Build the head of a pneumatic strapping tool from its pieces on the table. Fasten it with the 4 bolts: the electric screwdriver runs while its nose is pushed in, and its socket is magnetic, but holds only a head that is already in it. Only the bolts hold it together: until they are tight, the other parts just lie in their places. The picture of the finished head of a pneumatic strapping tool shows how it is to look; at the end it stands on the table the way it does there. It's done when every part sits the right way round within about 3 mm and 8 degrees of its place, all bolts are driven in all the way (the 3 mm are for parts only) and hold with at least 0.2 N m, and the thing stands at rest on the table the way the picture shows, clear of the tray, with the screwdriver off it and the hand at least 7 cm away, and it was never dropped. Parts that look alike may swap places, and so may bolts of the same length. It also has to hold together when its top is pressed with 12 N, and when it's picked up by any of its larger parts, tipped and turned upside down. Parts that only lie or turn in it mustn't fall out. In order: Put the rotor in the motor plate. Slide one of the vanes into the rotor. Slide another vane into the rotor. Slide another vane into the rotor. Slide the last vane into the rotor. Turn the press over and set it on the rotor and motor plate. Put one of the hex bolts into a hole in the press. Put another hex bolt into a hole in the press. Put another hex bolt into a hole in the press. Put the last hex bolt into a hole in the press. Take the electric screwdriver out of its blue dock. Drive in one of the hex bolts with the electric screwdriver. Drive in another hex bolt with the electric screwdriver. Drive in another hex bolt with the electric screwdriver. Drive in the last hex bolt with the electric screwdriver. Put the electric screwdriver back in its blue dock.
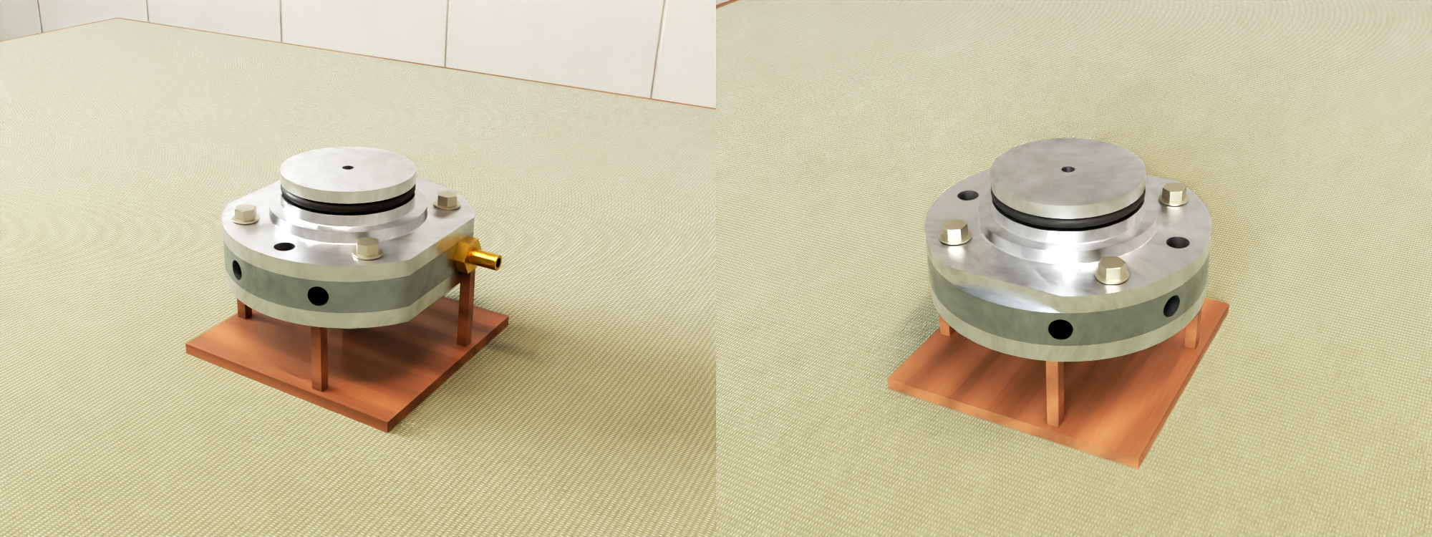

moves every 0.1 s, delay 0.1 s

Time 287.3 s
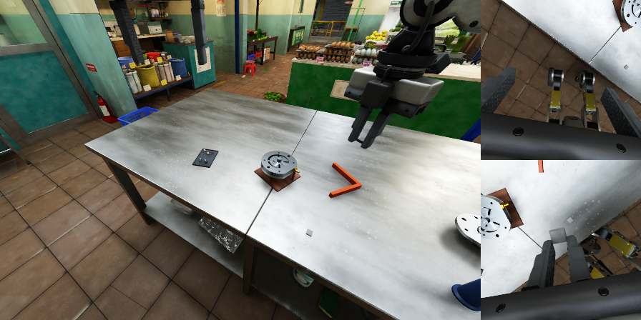C540 R562553325499600499552500415017e612506273 L470519339500600499599500487110e425495292 E500540

R503500498 L504500501500501500500 B500500416
R502500499500501499500 B500500416
R501499499 L501500500 B500500416
R500499499500500500500 B500500417
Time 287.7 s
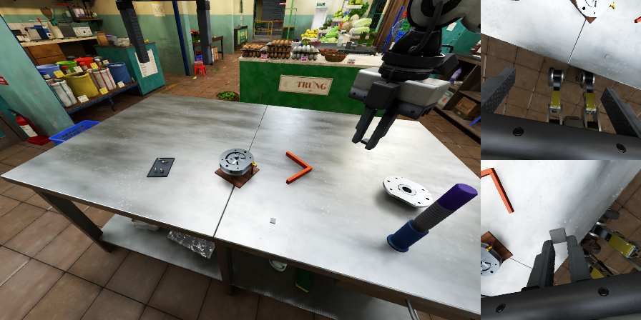C540 R564553324500600500551500414017e613507272 L471519339500600499599500485110e427495292 E500540

R499500500 L499500500 B500500420
R497500502500499500500 L497500499 B500500423
R495500503 L494500498500499500500 B500500426
R495500503500499500500 L493499498500498500500 B500500429
